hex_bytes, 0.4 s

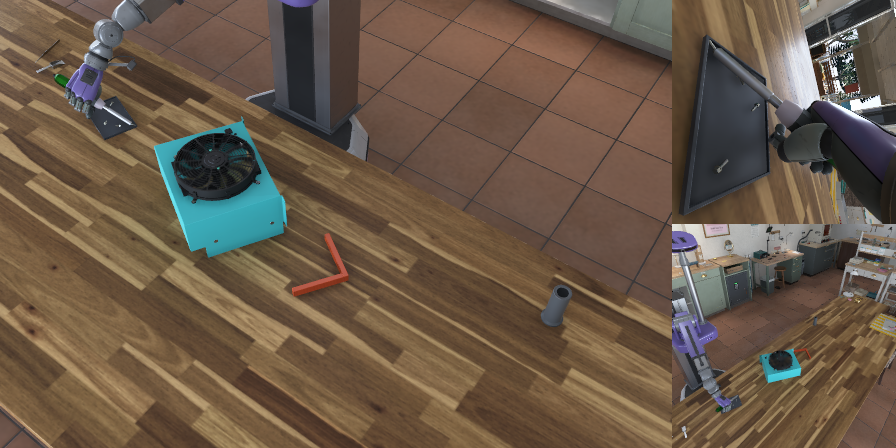R -697 1323 1485, -46 89 0, -12 -6 -99, 0, tips 36 64 103, 19 32 74, 5 29 74, -9 26 68, -20 28 64. Base. Camera 1344, 0 77 63, 100 0 0

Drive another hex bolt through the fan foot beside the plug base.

81374C7F0ACE85C847FFF800800800800800800800800800800800800800800800800800800
